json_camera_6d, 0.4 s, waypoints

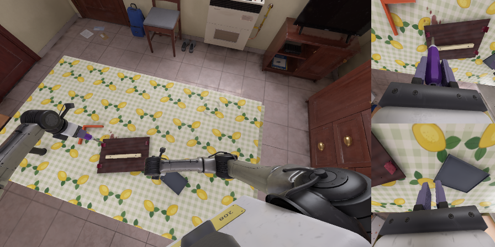R -148 268 744, -2 44 90, 100 7 -2, 14. L -510 47 634, 1 35 94, 97 21 -9, 29. Base. Camera 874, 0 -36 -93
{"right": {"position": [-0.148, 0.268, 0.744], "rotation": [0.070, -0.896, 0.438, 0.997, 0.070, -0.017], "gripper": 0.014}, "left": {"position": [-0.510, 0.047, 0.634], "rotation": [0.227, -0.914, 0.337, 0.974, 0.208, -0.090], "gripper": 0.029}, "base": [0.000, 0.000, 0.000]}

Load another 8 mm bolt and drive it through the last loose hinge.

{"right": {"position": [-0.137, 0.302, 0.736], "rotation": [0.365, -0.648, 0.669, 0.916, 0.377, -0.136], "gripper": 0.019}, "left": {"position": [-0.530, 0.052, 0.653], "rotation": [0.227, -0.913, 0.338, 0.974, 0.210, -0.086], "gripper": 0.000}, "base": [0.000, 0.000, 0.000]}
